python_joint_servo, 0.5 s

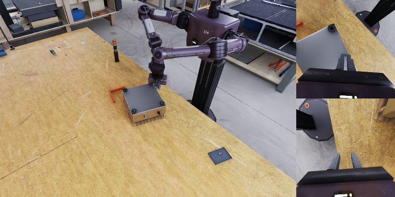R joints 102 56 -125 129 -67 -9 -109, 336 -220 844, -1 0 -100, 100 -4 -1, 34. L joints 107 10 -114 71 -72 38 12, 521 17 961, -22 -18 -96, -64 76 1, 8. Torso joints 716. Base. Camera 1139 682 1748, -45 -56 -70, -78 63 0
right.servo_j([1.784, 0.983, -2.175, 2.251, -1.162, -0.165, -1.906])
right.gripper.move(0.034)
left.servo_j([1.859, 0.183, -1.993, 1.248, -1.252, 0.661, 0.214])
left.gripper.move(0.008)
torso.move(0.716)
base.move(0.000, 0.000, 0.000)

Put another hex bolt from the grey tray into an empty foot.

right.servo_j([1.785, 0.983, -2.174, 2.251, -1.164, -0.163, -1.905])
left.servo_j([1.910, 0.042, -1.968, 1.223, -1.226, 0.716, 0.353])
left.gripper.move(0.006)
